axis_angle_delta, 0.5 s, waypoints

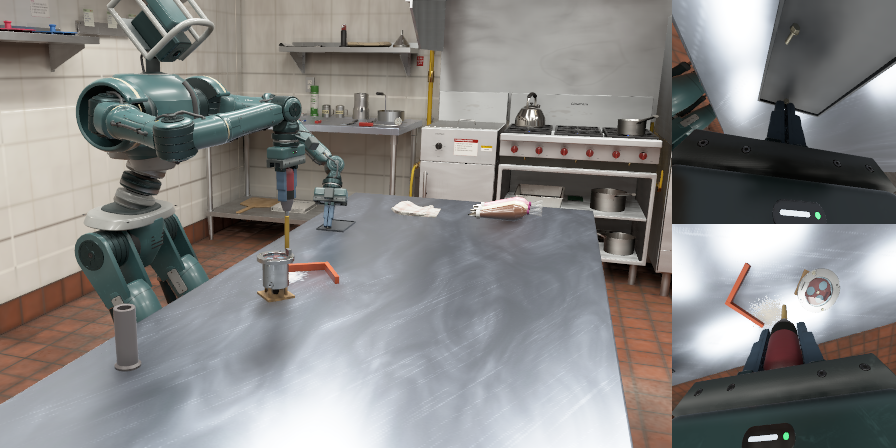R 469 -112 234, 2 -1 -100, -12 -99 0, 36. L 372 470 22, 7 -50 -87, 99 13 0, 2. Base. Camera 1095 -1598 553, -31 92 -24, 95 32 1

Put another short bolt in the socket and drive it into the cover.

right position: 0.0 0.0 0.1; gripper: 0.0
left position: 0.0 0.8 0.1; rotation: -0.31 -0.94 0.12 0.1; gripper: 0.3
